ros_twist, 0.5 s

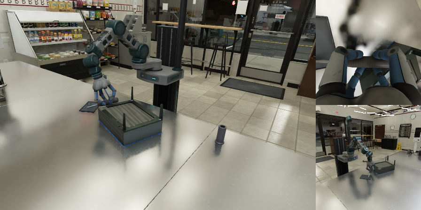R 612 60 830, -17 30 -94, 28 93 25, 44, tips 0 -32 156, 31 0 156, 0 31 156, -30 0 155. Base. Camera 1423 970 1358, -76 -50 -41, -57 82 5

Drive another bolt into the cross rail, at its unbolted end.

twist: {linear: {x: 0.011, y: -0.018, z: -0.013}, angular: {x: 0.00, y: 0.00, z: -0.02}}
gripper: {position: 0.029}
thumb: {thumb_x: 0.000, thumb_y: 0.000, thumb_z: 0.000}
index: {index_x: 0.000, index_y: 0.000, index_z: -0.002}
middle: {middle_x: 0.000, middle_y: 0.000, middle_z: 0.000}
ring: {ring_x: -0.002, ring_y: 0.000, ring_z: 0.000}
cmd_vel: {linear: {x: 0.000, y: 0.000}, angular: {z: 0.000}}
